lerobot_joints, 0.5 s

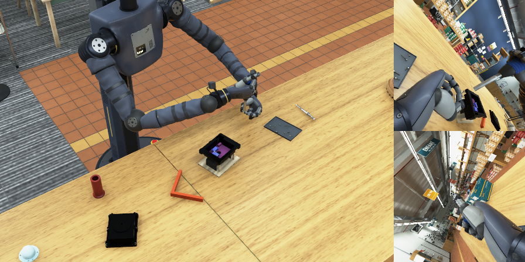R joints 42 6 -41 81 113 -20 26, 601 137 349, -17 93 32, 98 18 1, 0, tips 69 93 79, 21 37 75, 5 30 66, -11 29 65, -28 40 74. L joints 23 39 -37 82 139 -29 -3, 585 132 121, 3 -100 -3, -99 -3 12, 0, tips 18 -41 105, 19 -53 107, 7 -45 62, -10 -43 56, -22 -42 51. Torso joints 680. Base. Camera 1418 -1171 1415, -48 56 -67, 76 65 -1
{"right_j1.pos": 42.1, "right_j2.pos": 6.5, "right_j3.pos": -41.2, "right_j4.pos": 81.2, "right_j5.pos": 112.8, "right_j6.pos": -19.8, "right_j7.pos": 26.4, "right_grip.pos": 0, "right_thumb_x.pos": 69.4, "right_thumb_y.pos": 92.9, "right_thumb_z.pos": 79.5, "right_index_x.pos": 21.3, "right_index_y.pos": 37.2, "right_index_z.pos": 75.3, "right_middle_x.pos": 5.3, "right_middle_y.pos": 30.0, "right_middle_z.pos": 66.0, "right_ring_x.pos": -11.0, "right_ring_y.pos": 28.9, "right_ring_z.pos": 65.0, "right_little_x.pos": -28.1, "right_little_y.pos": 40.3, "right_little_z.pos": 74.4, "left_j1.pos": 22.6, "left_j2.pos": 39.2, "left_j3.pos": -36.9, "left_j4.pos": 81.7, "left_j5.pos": 138.7, "left_j6.pos": -29.4, "left_j7.pos": -2.7, "left_grip.pos": 0, "left_thumb_x.pos": 17.9, "left_thumb_y.pos": -40.7, "left_thumb_z.pos": 105.0, "left_index_x.pos": 19.0, "left_index_y.pos": -53.5, "left_index_z.pos": 106.8, "left_middle_x.pos": 6.6, "left_middle_y.pos": -44.8, "left_middle_z.pos": 62.5, "left_ring_x.pos": -10.1, "left_ring_y.pos": -42.6, "left_ring_z.pos": 55.9, "left_little_x.pos": -21.9, "left_little_y.pos": -41.7, "left_little_z.pos": 50.9, "t1.pos": 680.0, "forward.pos": 0.0, "left.pos": 0.0, "turn_left.pos": 0.0}

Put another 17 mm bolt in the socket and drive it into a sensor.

{"right_j1.pos": 41.9, "right_j2.pos": 6.3, "right_j3.pos": -41.2, "right_j4.pos": 81.1, "right_j5.pos": 112.7, "right_j6.pos": -19.9, "right_j7.pos": 26.1, "right_grip.pos": 0, "right_thumb_x.pos": 64.2, "right_thumb_y.pos": 95.3, "right_thumb_z.pos": 79.3, "right_index_x.pos": 21.4, "right_index_y.pos": 37.4, "right_index_z.pos": 70.4, "right_middle_x.pos": 5.4, "right_middle_y.pos": 32.1, "right_middle_z.pos": 60.1, "right_ring_x.pos": -11.2, "right_ring_y.pos": 30.8, "right_ring_z.pos": 61.0, "right_little_x.pos": -28.2, "right_little_y.pos": 40.0, "right_little_z.pos": 71.8, "left_j1.pos": 23.2, "left_j2.pos": 38.8, "left_j3.pos": -38.2, "left_j4.pos": 84.2, "left_j5.pos": 136.9, "left_j6.pos": -25.9, "left_j7.pos": 0.5, "left_grip.pos": 0, "left_thumb_x.pos": 17.9, "left_thumb_y.pos": -44.7, "left_thumb_z.pos": 103.0, "left_index_x.pos": 19.5, "left_index_y.pos": -49.7, "left_index_z.pos": 104.6, "left_middle_x.pos": 6.6, "left_middle_y.pos": -44.8, "left_middle_z.pos": 62.9, "left_ring_x.pos": -10.1, "left_ring_y.pos": -42.7, "left_ring_z.pos": 55.7, "left_little_x.pos": -21.3, "left_little_y.pos": -41.5, "left_little_z.pos": 51.1, "t1.pos": 680.7, "forward.pos": 0.0, "left.pos": 0.0, "turn_left.pos": 0.0}
